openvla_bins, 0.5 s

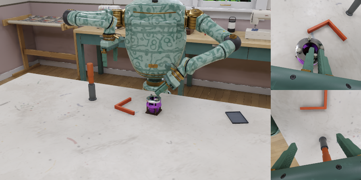R -134 -153 1515, 1 92 40, -44 36 -82, 96. L 115 11 1464, -74 64 21, -10 -41 91, 11. Base. Camera 705, -1 -92 -40

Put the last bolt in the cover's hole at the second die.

128 128 128 128 128 128 223 128 131 130 127 124 138 1 128 128 128
